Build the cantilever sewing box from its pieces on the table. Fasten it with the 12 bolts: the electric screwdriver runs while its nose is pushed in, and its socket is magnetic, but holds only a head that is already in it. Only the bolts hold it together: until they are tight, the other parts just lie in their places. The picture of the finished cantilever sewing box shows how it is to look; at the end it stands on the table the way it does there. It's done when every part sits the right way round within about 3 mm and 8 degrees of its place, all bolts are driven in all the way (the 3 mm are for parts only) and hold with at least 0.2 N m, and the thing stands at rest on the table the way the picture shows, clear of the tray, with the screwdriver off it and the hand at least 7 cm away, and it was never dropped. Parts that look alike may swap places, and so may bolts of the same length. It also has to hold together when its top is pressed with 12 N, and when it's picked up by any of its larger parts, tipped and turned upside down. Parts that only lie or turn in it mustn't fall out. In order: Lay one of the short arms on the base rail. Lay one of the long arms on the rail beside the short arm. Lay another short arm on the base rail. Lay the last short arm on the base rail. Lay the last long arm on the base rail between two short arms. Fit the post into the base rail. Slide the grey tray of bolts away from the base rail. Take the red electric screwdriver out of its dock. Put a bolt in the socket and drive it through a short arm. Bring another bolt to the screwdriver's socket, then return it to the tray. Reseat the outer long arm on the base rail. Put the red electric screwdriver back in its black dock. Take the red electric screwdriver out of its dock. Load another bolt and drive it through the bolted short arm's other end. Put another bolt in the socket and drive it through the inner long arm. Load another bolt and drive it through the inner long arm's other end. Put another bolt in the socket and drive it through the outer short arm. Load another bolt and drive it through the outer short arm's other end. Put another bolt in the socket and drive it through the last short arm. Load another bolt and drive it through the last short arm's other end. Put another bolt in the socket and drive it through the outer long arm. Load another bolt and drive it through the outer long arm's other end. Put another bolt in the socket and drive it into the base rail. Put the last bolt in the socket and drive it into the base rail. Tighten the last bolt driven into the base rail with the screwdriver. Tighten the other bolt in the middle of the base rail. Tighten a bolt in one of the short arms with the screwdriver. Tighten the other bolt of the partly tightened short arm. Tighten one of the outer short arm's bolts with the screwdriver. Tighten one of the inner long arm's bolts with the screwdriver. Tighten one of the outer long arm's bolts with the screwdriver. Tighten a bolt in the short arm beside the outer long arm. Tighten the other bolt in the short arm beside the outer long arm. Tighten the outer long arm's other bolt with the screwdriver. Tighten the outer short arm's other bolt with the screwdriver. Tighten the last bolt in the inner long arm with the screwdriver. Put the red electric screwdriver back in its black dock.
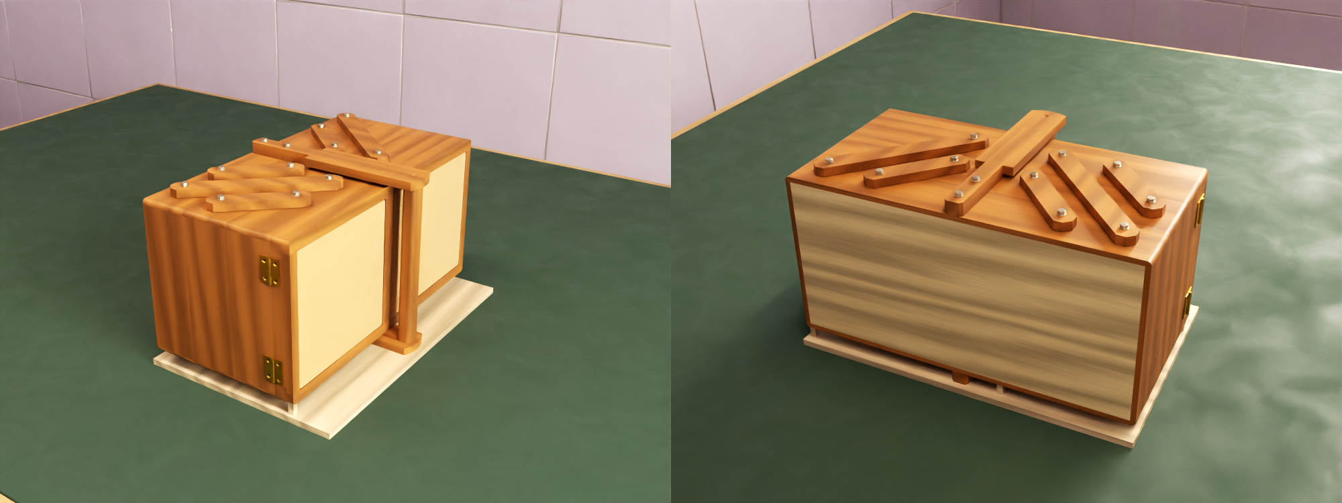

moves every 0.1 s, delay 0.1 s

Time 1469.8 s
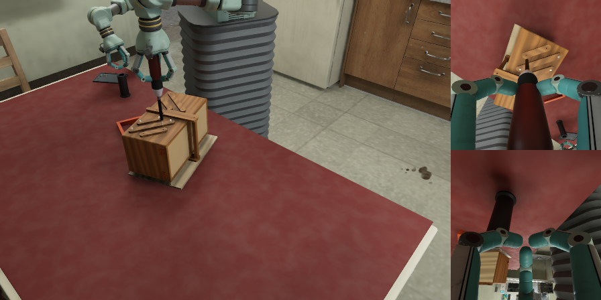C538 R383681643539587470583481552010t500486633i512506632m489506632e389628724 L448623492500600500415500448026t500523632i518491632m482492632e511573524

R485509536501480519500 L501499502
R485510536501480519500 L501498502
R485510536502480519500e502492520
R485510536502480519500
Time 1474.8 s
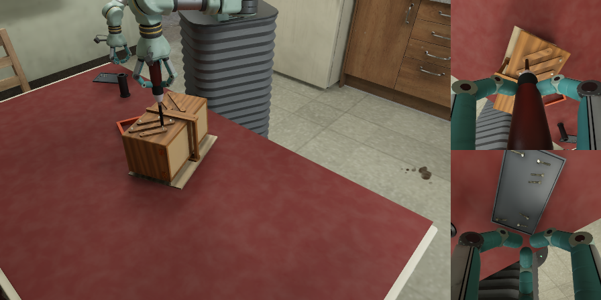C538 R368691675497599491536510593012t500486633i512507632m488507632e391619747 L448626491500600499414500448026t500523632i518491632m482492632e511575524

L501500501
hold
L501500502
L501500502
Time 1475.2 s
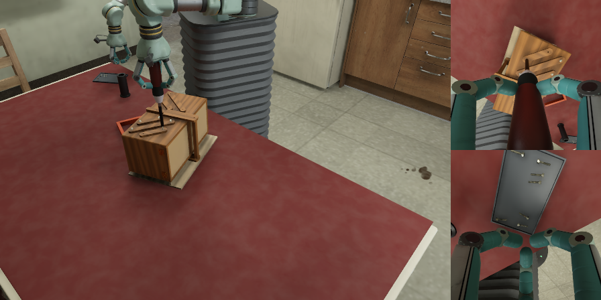C538 R368691675497599491536510593012t500486633i512507632m488507632e391619747 L448627491500600499414500448026t500523632i518491632m482492632e511575524

Li482511486
L501499502
L501499502
L501500502t500484490
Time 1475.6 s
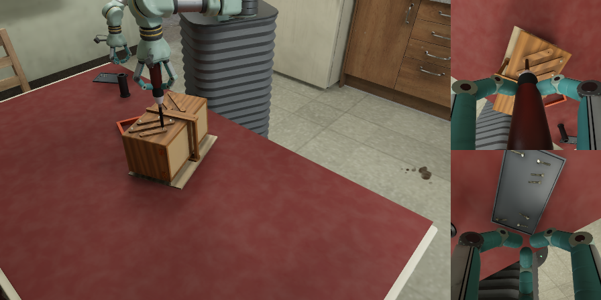C538 R368691675497599491536510593012t500486633i512507632m488507632e391619747 L448628491500600499414500448026t500523632i518491632m482492632e511575524

L501500502
L501500502
hold
hold
L501497502
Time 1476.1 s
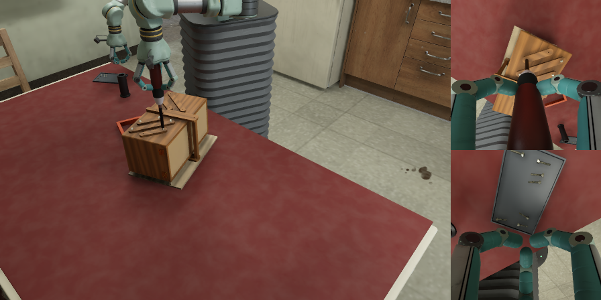C538 R368691675497599491536510593012t500486633i512507632m488507632e391619747 L448628491500600499414500448026t500523632i518491632m483492632e511576524

hold
hold
hold
hold
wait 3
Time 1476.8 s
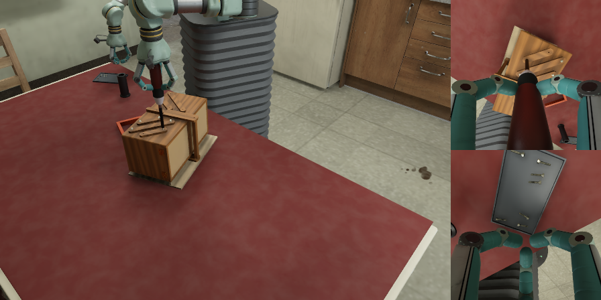C538 R368691675497599491536510593012t500486633i512507632m488507632e391619747 L448628491500600499414500448026t500523632i518491632m483492632e511576524

hold
hold
hold
hold
L501498501
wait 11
L502498500
L503497500
L504497501
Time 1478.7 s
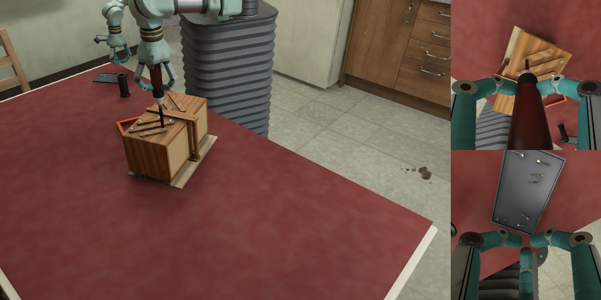C538 R368691675497599491536510593012t500486633i512507632m488507632e391619747 L448628491500600499414500448026t500523632i518491632m482492632e511576524

L504497503
hold
L501498504
L500498504
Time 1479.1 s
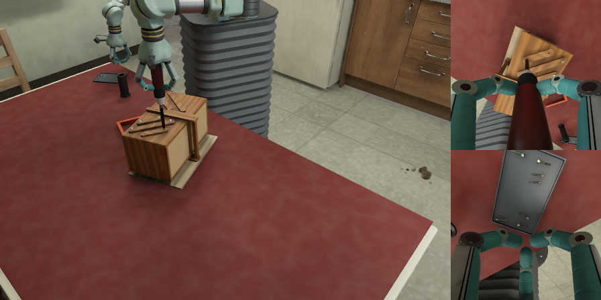C538 R368691675497599491536510593012t500486633i512507632m488507632e391619747 L449628491500600499414500448026t500523632i518491632m483492632e512576524

L498497503
hold
L498497501
L500498500
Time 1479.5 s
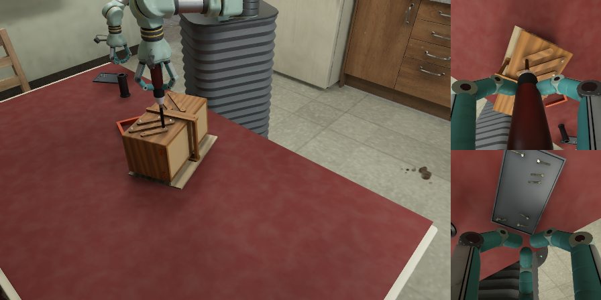C538 R368691675497599491536510593012t500486633i512507632m488507632e391619747 L449628491500600499414500448026t500523632i518491632m483492632e512576524

hold
L502498501
L503498502
hold
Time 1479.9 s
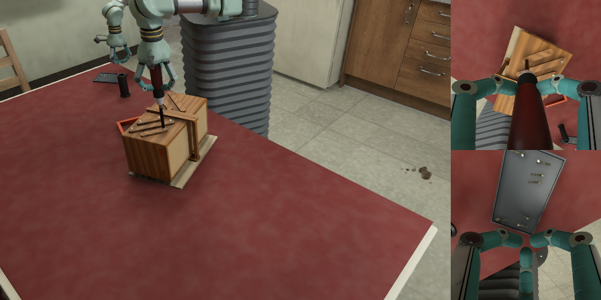C538 R368691675497599491536510593012t500486633i512507632m488507632e391619747 L449628491500600500414500448026t500523632i518491632m482491632e512576524

L503498503
L501497503
hold
hold
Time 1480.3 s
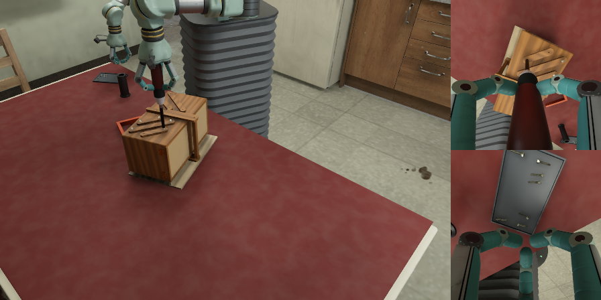C538 R368691675497599491536510593012t500486633i512507632m488507632e391619747 L449628491500600499414500448026t500523632i518491632m483492632e512576524

L500497502
L500498501
hold
hold
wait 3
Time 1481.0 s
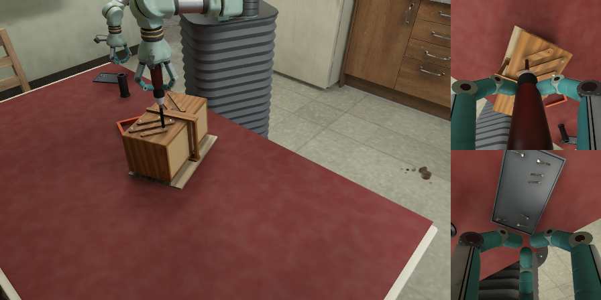C538 R368691675497599491536510593012t500486633i512507632m488507632e391619747 L449628491500600499414500448026t500523632i518491632m482491632e512576524

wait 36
Lm518512486
hold
hold
hold
hold
hold
hold
hold
hold
hold
hold
hold
hold
hold
hold
hold
hold
hold
hold
hold
hold
hold
hold
hold
hold
hold
hold
hold
hold
hold
hold
R499503500
R497511496
R493522491500499501500i499500500 L501499502
R490533485 L501501502
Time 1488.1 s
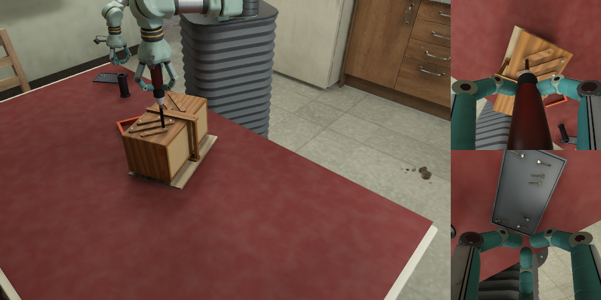C538 R367693674497600491536510593012t500486633i512507632m488507632e391619746 L449628491500600499414500448026t500523632i518491632m482492632e512576524

R488537484 L501502501
R490535487499499501500 L501503501
R494529492 L501503501
R497522496
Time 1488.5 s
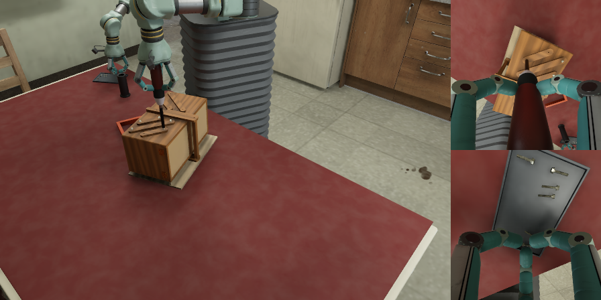C538 R364703670496599490535510593012t500486633i512507632m488507633e391625739 L449629491500600499414500448026t500523632i518491632m482492632e512576524

R499516499 Lt500484489
R500512500500500500500 L501502501
R500509501t500501499i499499499m501499499
R500506500t500503499i496497498m504497498 L501502501
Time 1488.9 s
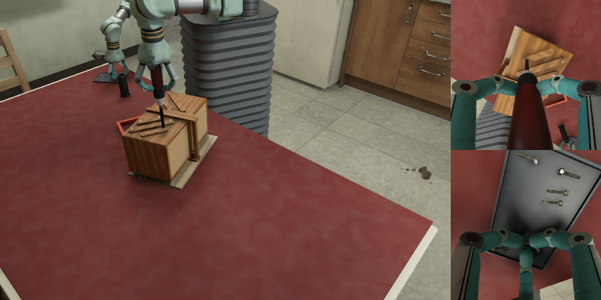C538 R363709669496599490534511593011t500487632i511507632m489507632e392629737 L449629491500600499414500448026t500523632i518491632m482492632e512576524

R501505501t500505497i494496496m506496496
hold
Ri497498498m503499499
R500504501t500501500i499500500m501500501
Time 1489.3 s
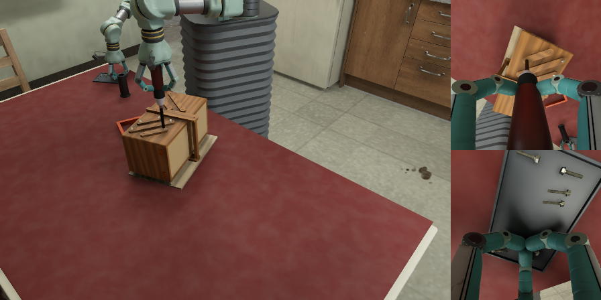C538 R364709669497599490534510593001t500491630i507504629m493503628e392629737 L449629491500600499414499448026t500523632i518491632m482492632e512576524

Rt500500501
hold
Rt500501500m501500501
hold
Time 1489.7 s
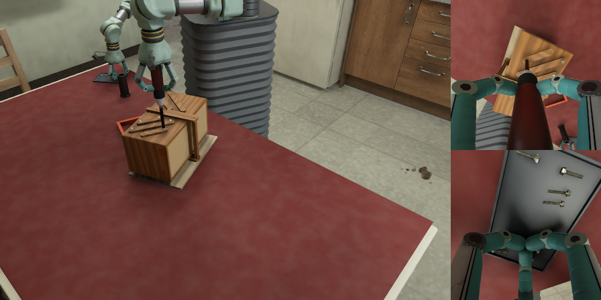C538 R364709669497599490534510593001t500491631i507504629m493504629e392629737 L449629491500600499414499448026t500523632i518491632m482492632e512576524

hold
Ri498500500
L501502502
hold
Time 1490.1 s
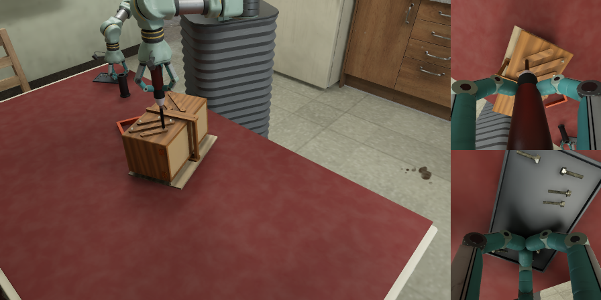C538 R364709669497599490534510593001t500491631i507504630m493504629e392629737 L449629491500600499414500448026t500523632i518491632m482492632e512576524

Ri498499500
Rt500501500
Rm502499500
hold
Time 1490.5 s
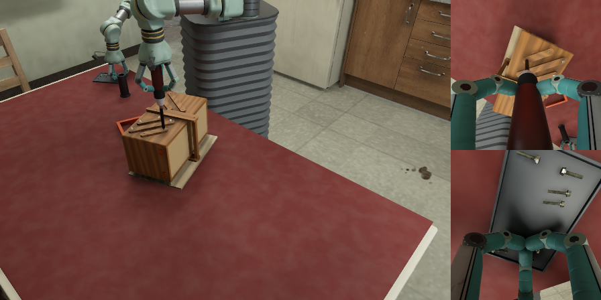C538 R363709669497599490534510593001t500491631i507504630m493504630e392629736 L449630491500600499414499448026t500523632i518491632m482492632e512577523

hold
hold
hold
Lm518511486
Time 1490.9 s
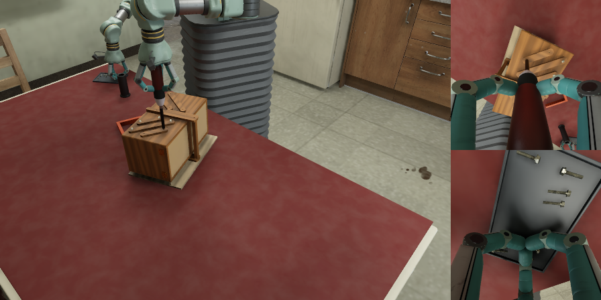C538 R364709669497599490534510593001t500491631i507504630m493504630e391629737 L449630491500600499414499448026t500523632i518491632m482492632e512577523

hold
hold
hold
hold
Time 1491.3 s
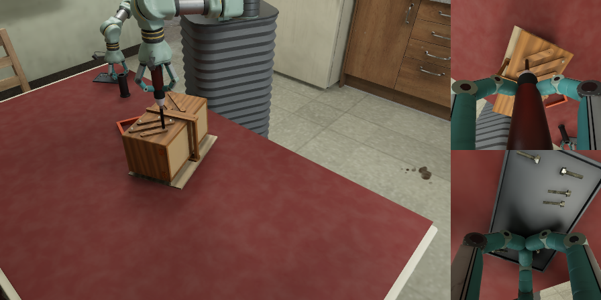C538 R364709669497599490534510593001t500491631i507504630m493504630e391629737 L449630491500600499414499448026t500523632i518491632m482491632e512577523

hold
hold
hold
hold
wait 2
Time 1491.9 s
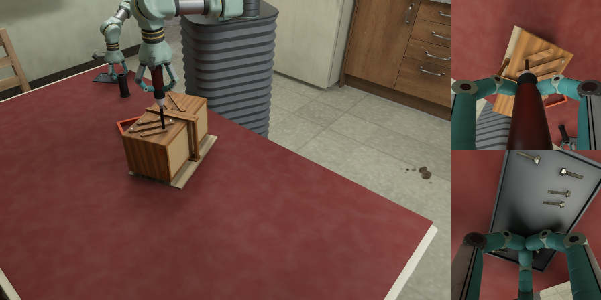C538 R363709669497599490534510593000t500491631i507503630m493504630e391629737 L449630491500600499414499448026t500523632i518491632m482491632e512577523

hold
hold
hold
hold
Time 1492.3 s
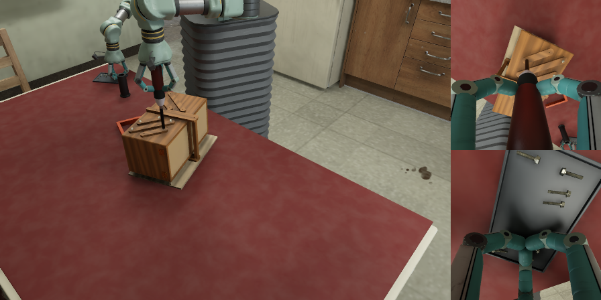C538 R363709669497599490534510593000t500491631i507503630m493503630e392629737 L449630491500600499414499448026t500523632i518491632m482491632e512577523

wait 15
Li482510485
hold
hold
hold
hold
hold
hold
hold
hold
hold
L500501501
hold
hold
R501502501
R500498501
R500493501
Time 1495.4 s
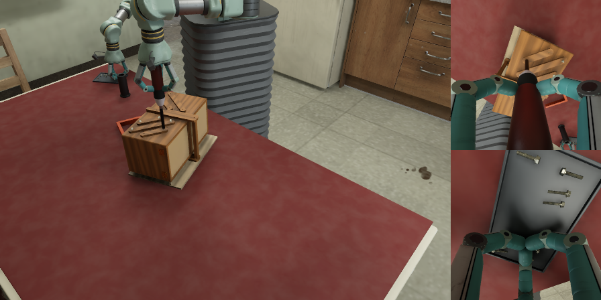C538 R363709669497599490534510593000t500491631i507503630m493503630e392629737 L449630491500600499414499448026t500523632i518491632m482491632e512577523

R500487501
R500482501t500502499i498499499m503499499
R501478501 L502501501
R501480501i497499499
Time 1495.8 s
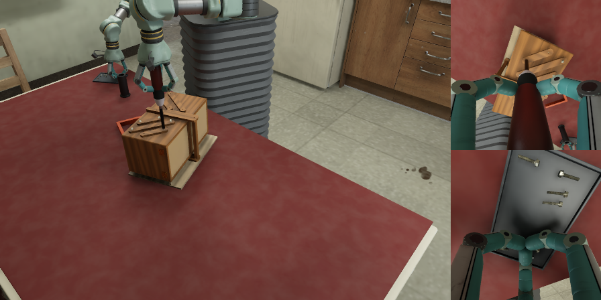C538 R363707669496599490534511593000t500491631i507504631m493504630e391628737 L448630491500600499414500448026t500523632i518491631m482491632e512577523

R501485501t500502499 L502502501
hold
hold
Ri497499498
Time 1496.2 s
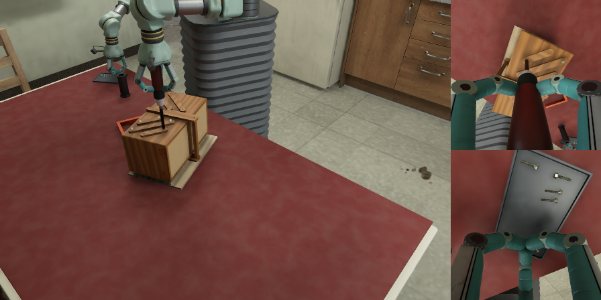C538 R363702669496599490534511593000t500492632i507504631m493504631e390625738 L449630491500600499414500448026t500523632i518491631m482491632e512577523

hold
Rt500502499
L501500501
L501498501
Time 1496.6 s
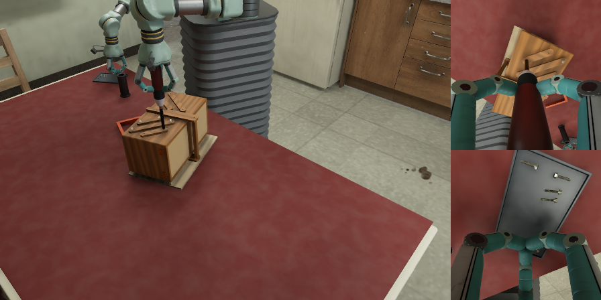C538 R363702669496599490534511593000t500492632i507504631m493504631e390625738 L449630491500600499414500448026t500523632i518491631m482491632e512577523

L501497501
L501496501
hold
hold
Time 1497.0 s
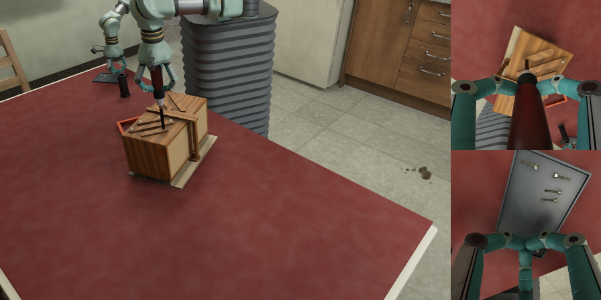C538 R363702669496599490534511593000t500492632i507504631m493504631e390625738 L449629491500600499414500448026t500523632i518491632m482491632e512577524

hold
hold
hold
hold
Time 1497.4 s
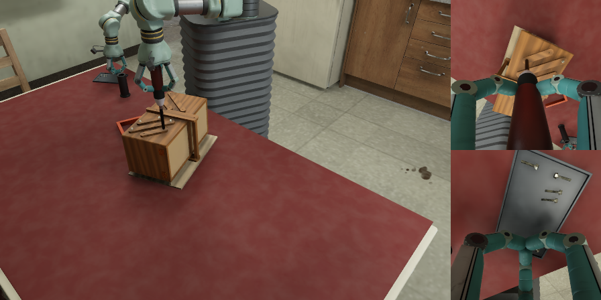C538 R363702669496599490534510593000t500492632i507504631m493504631e390625739 L449629491500600500414500448026t500523632i518491632m482491632e512576524

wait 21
R501494501 L501495502
R502486501 L501492502
R505480497499503497500 L499484505499500500500
R509476491499507493500 L495475509
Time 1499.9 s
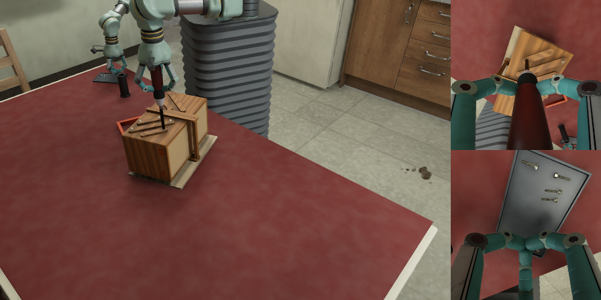C538 R363701669496599490534510593000t500492632i507504631m493504631e390624739 L449629491500600500415500448026t500523632i518491632m482491632e512576524

R514477484498512489500 L486473521498500501500
R518480478498515485500 L476478534497500501500
R520482474498517483500 L467486547497500501500
R520483472498518482500 L462493557497500501500i482511486
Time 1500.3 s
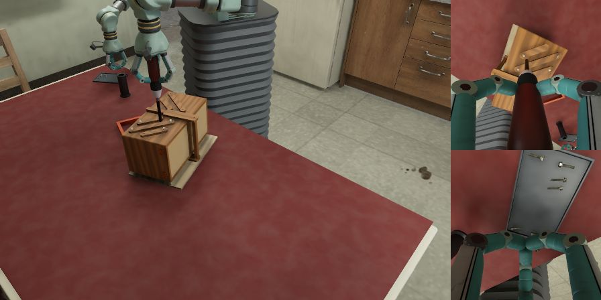C538 R367694665504599489544509590000t500492632i507504631m493504631e389622737 L446623495499600498415499448026t500523632i518491632m483491632e511574524

R521484472498518482500 L461497562497500501500
R522483472498519482500 L462497565
R523483472499519481500 L464498566498500502500
R523482472499519481500 L467498567
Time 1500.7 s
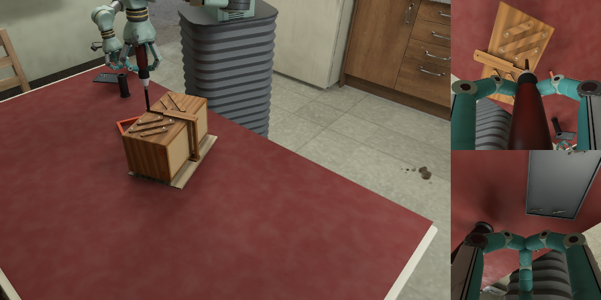C538 R373690656519597484560501580000t500492632i507504631m493504631e388623731 L434622512499600495414496448026t500523632i518491632m483491632e505572525

R523483471500518481500 L469499568499501502500
R522484470500518481500 L470499569
R521484469500518481500 L470501569
R521484469501518481500 L472503568501500501500e458494511
